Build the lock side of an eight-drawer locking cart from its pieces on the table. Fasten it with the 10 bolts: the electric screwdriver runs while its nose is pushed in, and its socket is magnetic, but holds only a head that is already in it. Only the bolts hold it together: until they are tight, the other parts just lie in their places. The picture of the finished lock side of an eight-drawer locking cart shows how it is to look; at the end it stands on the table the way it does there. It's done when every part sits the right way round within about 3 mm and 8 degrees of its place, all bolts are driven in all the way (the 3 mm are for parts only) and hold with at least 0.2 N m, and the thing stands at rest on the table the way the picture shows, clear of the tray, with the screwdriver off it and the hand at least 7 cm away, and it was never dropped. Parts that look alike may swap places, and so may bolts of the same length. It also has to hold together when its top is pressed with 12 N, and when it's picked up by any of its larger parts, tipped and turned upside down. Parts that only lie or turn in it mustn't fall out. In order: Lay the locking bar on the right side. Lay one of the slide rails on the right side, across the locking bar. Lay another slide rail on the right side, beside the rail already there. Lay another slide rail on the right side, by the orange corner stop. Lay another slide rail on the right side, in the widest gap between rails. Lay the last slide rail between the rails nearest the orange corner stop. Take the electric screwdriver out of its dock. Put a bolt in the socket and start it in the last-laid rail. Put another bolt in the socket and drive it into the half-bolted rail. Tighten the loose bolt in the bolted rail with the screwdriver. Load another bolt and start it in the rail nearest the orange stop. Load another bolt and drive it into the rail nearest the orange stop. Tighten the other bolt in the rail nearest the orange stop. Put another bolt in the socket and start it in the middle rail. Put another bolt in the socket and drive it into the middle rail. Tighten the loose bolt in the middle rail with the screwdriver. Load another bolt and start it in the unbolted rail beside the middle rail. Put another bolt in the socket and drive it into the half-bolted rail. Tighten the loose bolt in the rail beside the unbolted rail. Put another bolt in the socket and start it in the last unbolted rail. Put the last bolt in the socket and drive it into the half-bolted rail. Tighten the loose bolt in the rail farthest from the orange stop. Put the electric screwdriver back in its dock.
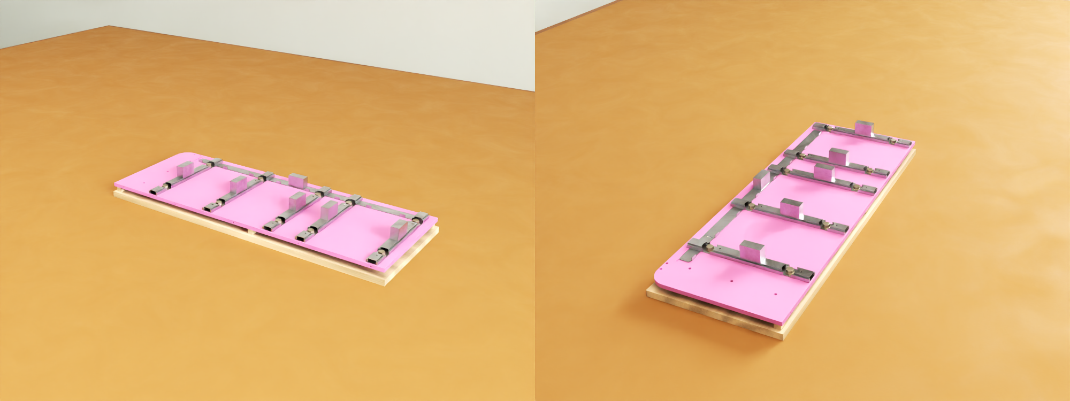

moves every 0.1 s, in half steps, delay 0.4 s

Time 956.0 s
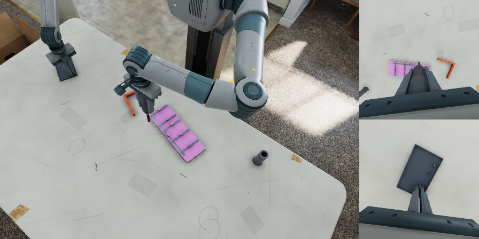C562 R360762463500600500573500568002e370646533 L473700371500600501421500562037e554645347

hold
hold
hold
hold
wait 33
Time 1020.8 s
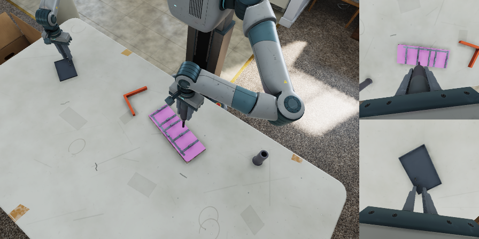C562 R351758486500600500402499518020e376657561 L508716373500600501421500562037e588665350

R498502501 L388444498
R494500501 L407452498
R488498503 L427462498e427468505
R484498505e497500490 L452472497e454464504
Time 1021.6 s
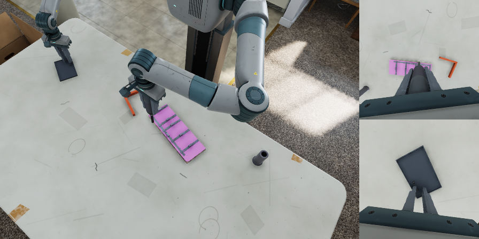C562 R349761486500600500402500518020e376658559 L474701371501600501421500561037e555649347

R483500503
R486500504
hold
R495502503
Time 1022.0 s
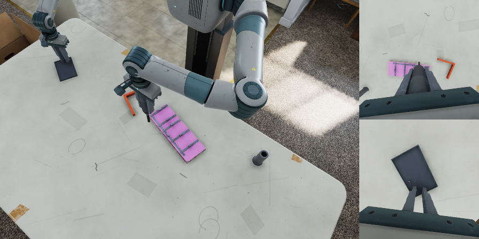C562 R345761486500600500402500518020e376658558 L473701371500600501421500561037e554645347

hold
hold
hold
hold
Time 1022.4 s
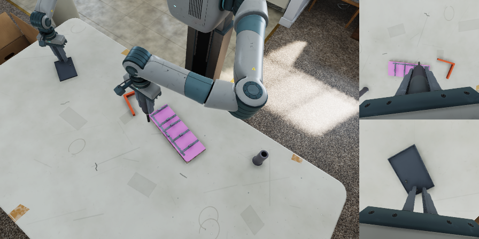C562 R343761487500600500402500518020e376658558 L473701371500600501421500561037e554645347

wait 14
R503496501
R503490501
R504482500500504500500
R508476498500512500500
R512474497500526500500
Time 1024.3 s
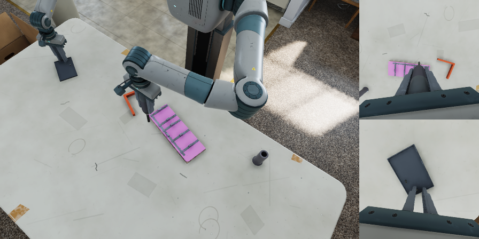C562 R343761487500600500402500518020e376658558 L473701371500600501421500561037e554645347

R512480497500544500489
R512484497500564500500
R514486496500580500500
R514486496500588500500
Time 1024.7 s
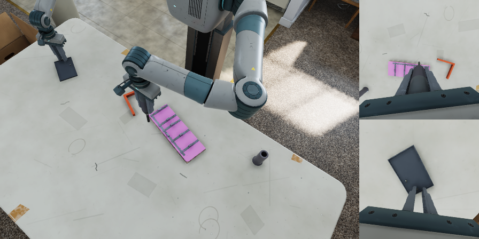C562 R344758486500600500403500523020e376657559 L473701371500600501421500562037e554645347

R515486498500592500500
R517486497500594500500 L503496501
R517486497500594500500
R517486497500594500500
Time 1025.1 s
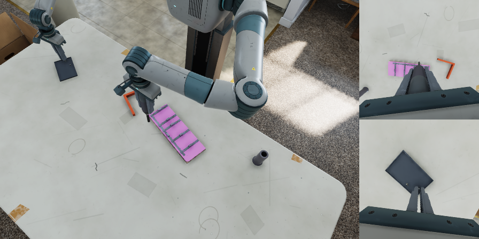C562 R346756486500600500419500558008e376657560 L473701371500600501421500561037e554645347

R515486498500594500500e498494497
R517486497500592500500
R516484495500588500500
R515488498500576500500
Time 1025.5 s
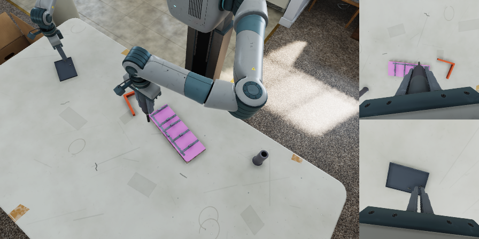C562 R348754485500600500465500594008e376657561 L473701371500600501421500561037e554645347

R511494498500562500500
R509508499500542500500
R504522500500524500500
R503524498
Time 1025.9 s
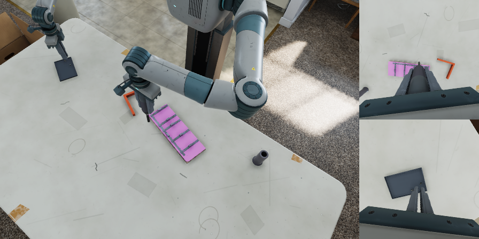C562 R350752485500600500511500599008e376656561 L473701371500600501421500561037e554645347

R503518501
hold
hold
hold
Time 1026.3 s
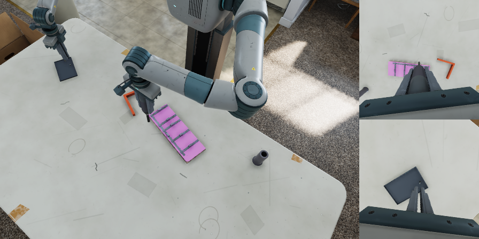C562 R351755485500600500525500597008e376657561 L473701371500600501421500561037e554645347

hold
hold
hold
hold
hold
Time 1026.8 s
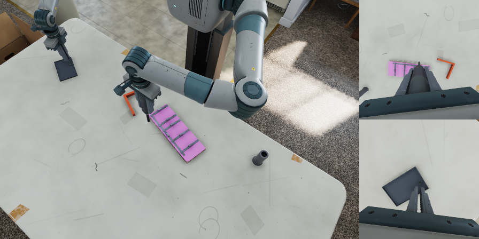C562 R351756485500600500525500597008e376657560 L473701371500600501421500561037e554645347

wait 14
R502498499
R498502501500504500500
R497506502500508500500
R492512502500512500500
R490518503500512500500
R492520502
R497520502501506502500
R501512502
R503506501
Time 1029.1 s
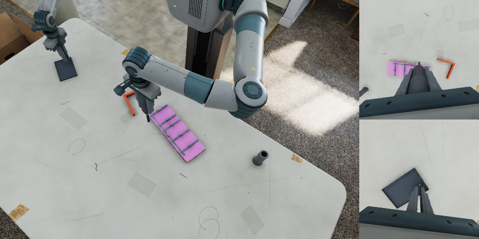C562 R349759485500600500531500595008e376658560 L473701371500600501421500561037e554645347

R503502501
R504502500
R503502501
R503502501
